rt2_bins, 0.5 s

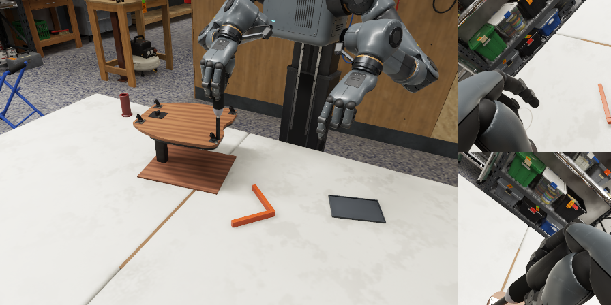R 612 97 1084, 11 1 -99, 98 18 11, 19, tips 10 30 123, 25 66 124, 6 65 124, -14 43 56. L 528 390 1055, 0 0 -100, -100 0 0, 46, tips 16 -4 122, 27 -89 124, 6 -44 75, -13 -41 66. Base. Camera 1197 638 1406, -64 -55 -54, -66 75 2

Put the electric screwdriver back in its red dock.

0 128 128 164 128 128 128 244 128 128 128 128 128 128 128 128 128 128 128 128 128 128 128 128 128 128 134 128 128 128 128 128 128 128 128 128 128 128 128 128 128 128
